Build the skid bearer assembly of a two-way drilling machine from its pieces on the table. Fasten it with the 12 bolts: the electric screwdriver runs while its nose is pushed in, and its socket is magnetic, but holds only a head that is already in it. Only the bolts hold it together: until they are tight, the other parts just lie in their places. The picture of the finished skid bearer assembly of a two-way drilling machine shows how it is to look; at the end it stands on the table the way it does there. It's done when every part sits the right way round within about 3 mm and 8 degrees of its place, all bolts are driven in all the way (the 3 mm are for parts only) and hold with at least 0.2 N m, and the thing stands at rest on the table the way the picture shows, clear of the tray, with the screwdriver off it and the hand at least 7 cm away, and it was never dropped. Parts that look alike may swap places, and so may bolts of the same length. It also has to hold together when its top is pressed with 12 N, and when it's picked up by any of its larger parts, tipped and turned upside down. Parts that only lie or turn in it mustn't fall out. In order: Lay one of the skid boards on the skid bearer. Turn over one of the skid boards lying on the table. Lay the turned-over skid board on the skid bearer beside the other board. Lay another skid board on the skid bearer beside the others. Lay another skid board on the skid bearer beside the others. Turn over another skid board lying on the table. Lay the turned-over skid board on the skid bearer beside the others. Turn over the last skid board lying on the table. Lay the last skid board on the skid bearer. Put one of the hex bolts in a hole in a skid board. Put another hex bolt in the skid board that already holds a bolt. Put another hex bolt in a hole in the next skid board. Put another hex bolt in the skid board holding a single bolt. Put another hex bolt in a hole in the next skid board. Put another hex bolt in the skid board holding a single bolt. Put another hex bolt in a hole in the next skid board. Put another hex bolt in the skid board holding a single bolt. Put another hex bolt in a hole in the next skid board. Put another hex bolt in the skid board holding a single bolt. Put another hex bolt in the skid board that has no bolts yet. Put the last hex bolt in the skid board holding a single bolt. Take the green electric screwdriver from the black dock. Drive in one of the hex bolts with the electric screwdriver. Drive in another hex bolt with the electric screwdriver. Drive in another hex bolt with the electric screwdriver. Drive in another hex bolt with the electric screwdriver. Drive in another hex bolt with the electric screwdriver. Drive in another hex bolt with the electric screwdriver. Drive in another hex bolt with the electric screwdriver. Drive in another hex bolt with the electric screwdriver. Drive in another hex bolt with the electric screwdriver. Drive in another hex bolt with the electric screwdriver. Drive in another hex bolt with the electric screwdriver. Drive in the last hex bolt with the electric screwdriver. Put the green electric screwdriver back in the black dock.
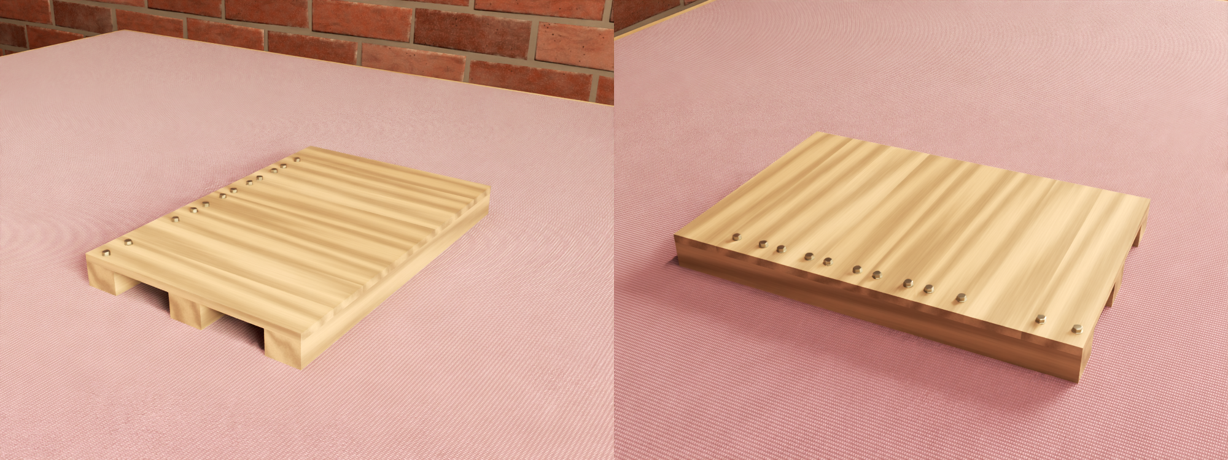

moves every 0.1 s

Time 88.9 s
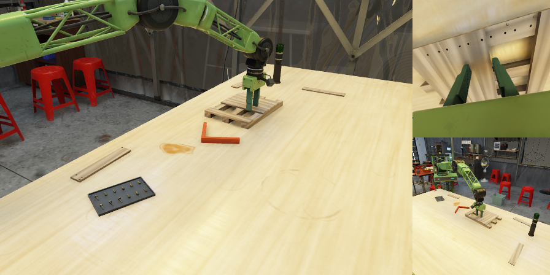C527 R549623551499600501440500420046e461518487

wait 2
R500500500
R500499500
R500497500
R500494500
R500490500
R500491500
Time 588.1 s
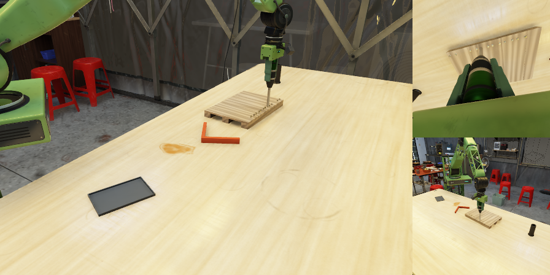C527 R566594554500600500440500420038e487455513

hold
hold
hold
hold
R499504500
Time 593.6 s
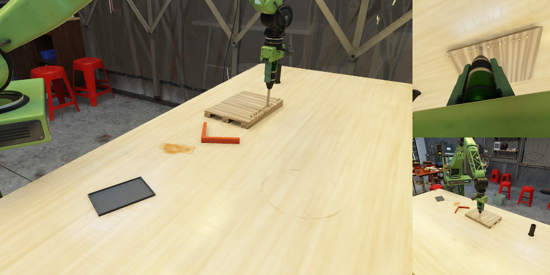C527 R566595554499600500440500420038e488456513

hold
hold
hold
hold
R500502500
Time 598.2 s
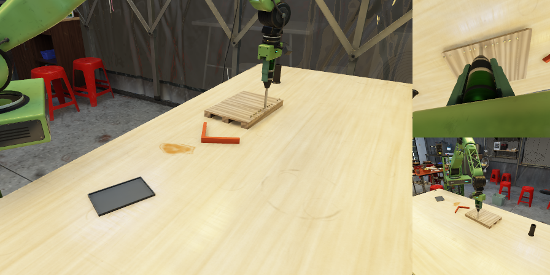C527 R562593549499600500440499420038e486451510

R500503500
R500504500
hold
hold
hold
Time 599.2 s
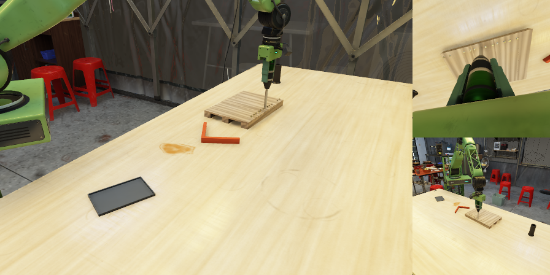C527 R562594549499600500440499420038e486452511

hold
hold
hold
R500503500
hold
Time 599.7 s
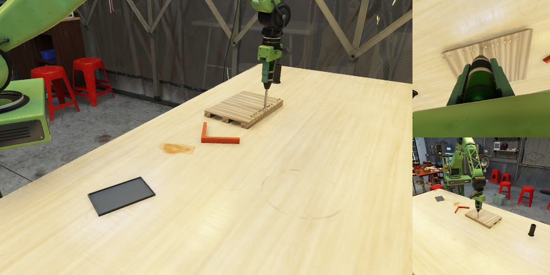C527 R562594549499600500440499420038e486452511

hold
hold
hold
R500503500
R500504500
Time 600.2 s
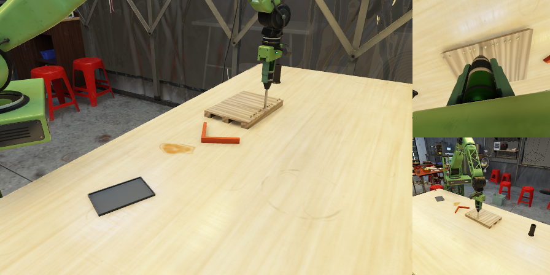C527 R562594549499600500440499420038e486452511

hold
hold
hold
R500504500
hold
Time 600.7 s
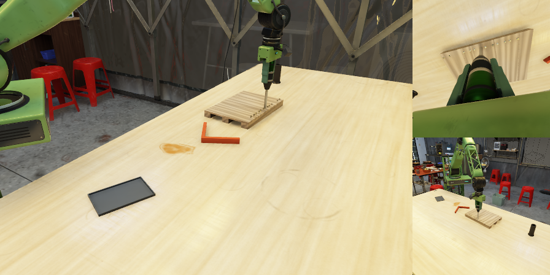C527 R562594549499600500440499420038e486452511

hold
hold
hold
hold
R500504500
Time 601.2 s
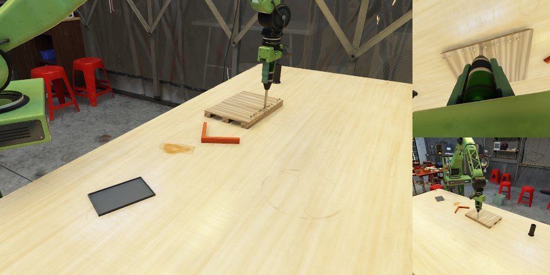C527 R562595549499600500440499420038e486452511

hold
R500503500
hold
hold
hold
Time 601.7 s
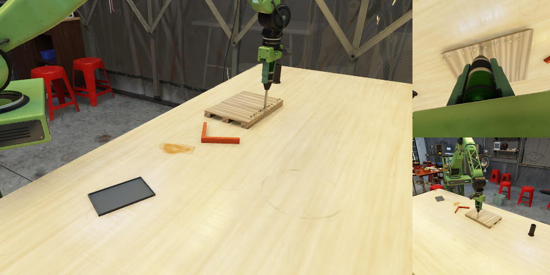C527 R562595549499600500440499420038e486452511

hold
hold
hold
R499503500
hold
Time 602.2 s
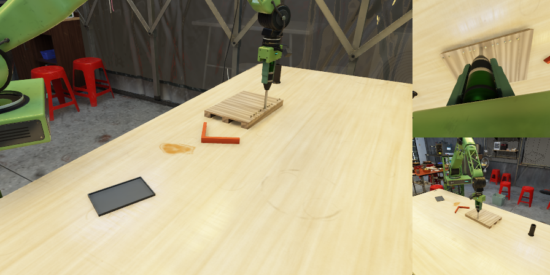C527 R562595549499600500440499420038e486452511

R500503500
R500504500
hold
hold
hold
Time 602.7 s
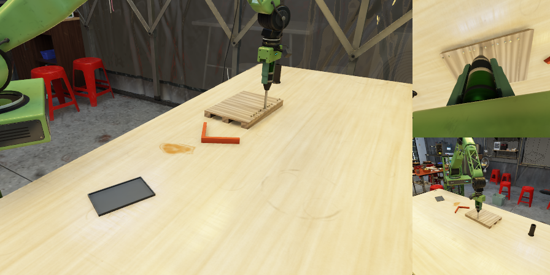C527 R562595549499600500440500420038e486452511

hold
hold
hold
hold
hold
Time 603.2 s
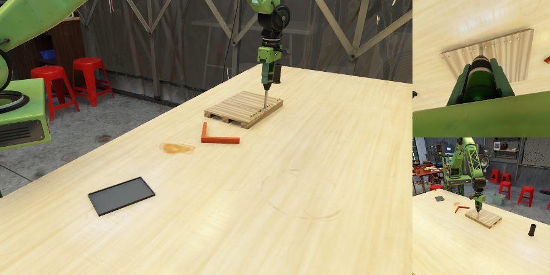C527 R562595549499600500440500420038e486452511

hold
hold
hold
hold
hold
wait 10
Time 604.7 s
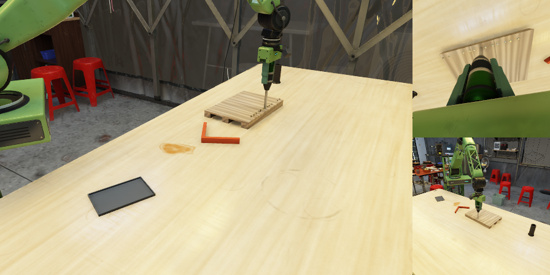C527 R562595549499600500440500420038e486452511

hold
hold
hold
hold
hold
hold
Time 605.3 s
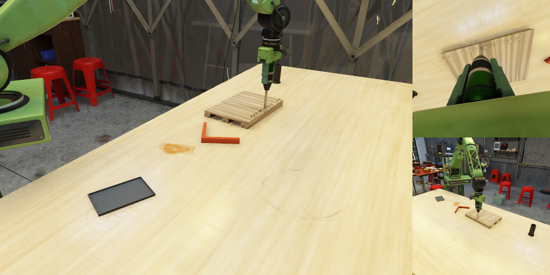C527 R562595549499600500440500420038e486452511

hold
hold
hold
R500503500
hold
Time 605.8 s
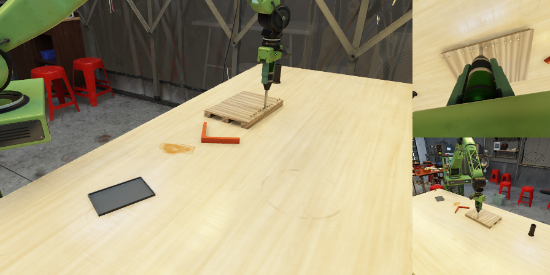C527 R562595549499600500440499420038e486452511

hold
hold
hold
hold
hold
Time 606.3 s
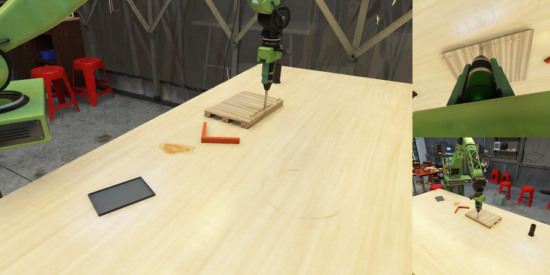C527 R562595549499600500440499420038e486453511

hold
hold
hold
hold
hold
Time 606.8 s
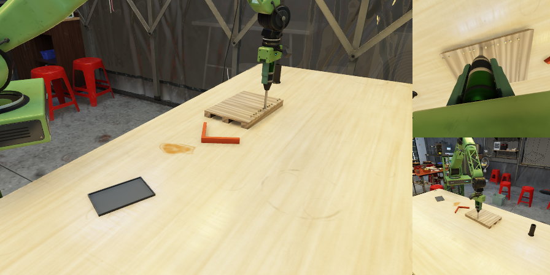C527 R562595549499600500440499420038e486452511

hold
hold
R500486500
R500464500
R497467496
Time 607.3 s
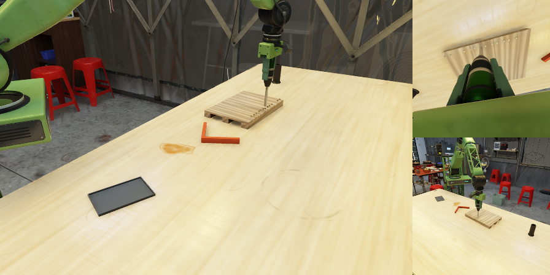C527 R562589549499600500440499420038e484449510

R493491490
R495513490
R497515495
R499508499
hold
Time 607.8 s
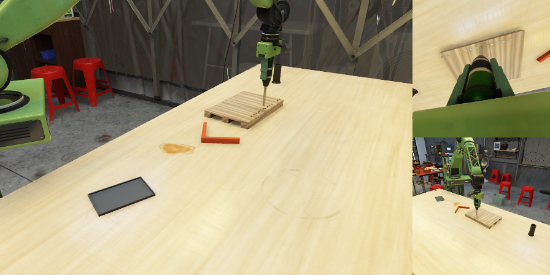C527 R560590546499600500440499420038e484448508

R500499500
hold
hold
hold
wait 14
R499501500
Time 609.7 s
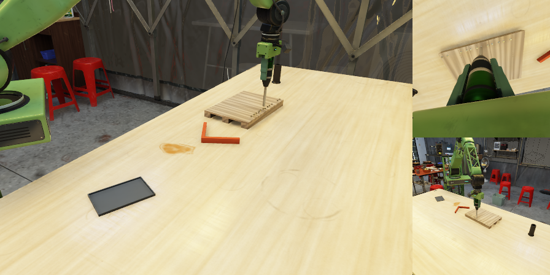C527 R560590546499600500440499420038e484448508

R499503500
R500504500
R500503500
R500503500
hold
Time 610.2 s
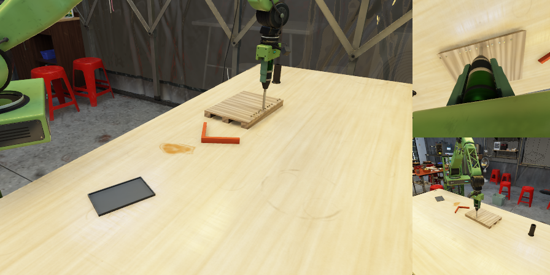C527 R560593546499600500440499420038e485449509

R500501500
R500501500
R500501500
R500502499
hold
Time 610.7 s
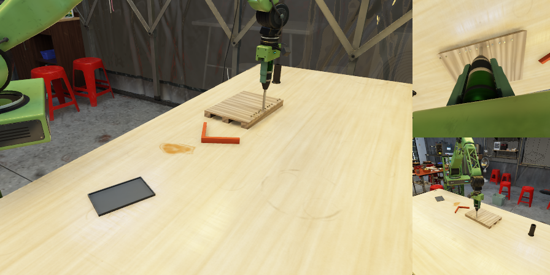C527 R560593546499600501440500420038e485449509

R500503500
hold
R500503500
hold
R500503499
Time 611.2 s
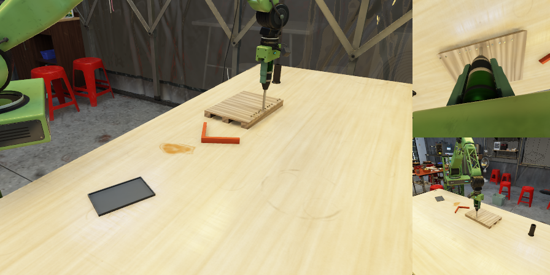C527 R560593546499600500440500420038e485449509

hold
R500503500
R500503500
R500504500
hold
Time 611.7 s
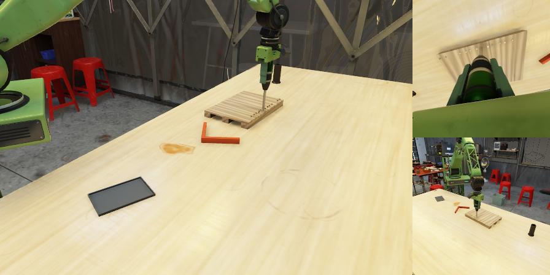C527 R560594546499600500440500420038e485450509

hold
hold
hold
R500504499
hold
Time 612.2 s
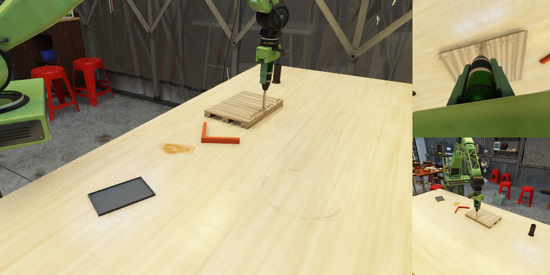C527 R560594546499600501440500420038e485450509

hold
R500503500
hold
hold
hold
